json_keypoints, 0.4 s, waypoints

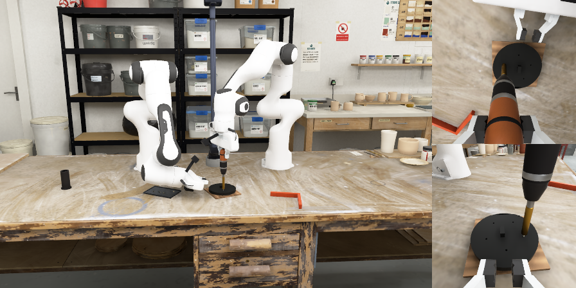R 461 -73 67, -28 93 -25, 96 29 0, 16. L 472 16 193, 0 0 -100, -91 -41 0, 32. Camera 2013 -113 618, -97 6 -24, 6 100 0
{"right": {"points": [494.5, -183.9, 96.6, 443.8, -77.8, 66.5, 478.2, -67.5, 66.6]}, "left": {"points": [471.7, 16.0, 313.0, 448.4, 5.3, 192.9, 495.7, 26.4, 193.0]}}

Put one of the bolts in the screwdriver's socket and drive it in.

{"right": {"points": [494.1, -183.9, 97.1, 443.8, -77.7, 66.6, 478.2, -67.5, 66.8]}, "left": {"points": [471.5, 16.6, 311.0, 462.9, 11.8, 191.0, 481.2, 19.9, 191.0]}}
